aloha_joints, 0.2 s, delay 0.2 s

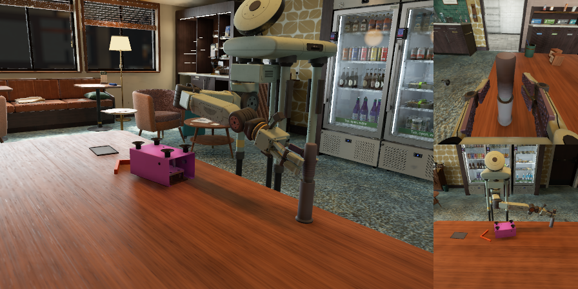R joints -3 98 -96 89 -73 13 -10, 595 644 162, -5 94 -33, 100 6 1, 62. Torso joints 574. Base. Camera 1324 1181 419, -61 -76 -24, -78 62 2
[-0.051, 1.705, -1.682, 1.556, -1.282, 0.227, -0.166, 0.52, 0.574, 0.000, 0.000, 0.000]

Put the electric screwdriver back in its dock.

[0.052, 1.736, -1.639, 1.653, -1.259, 0.255, -0.167, 0.52, 0.574, 0.000, 0.000, 0.000]
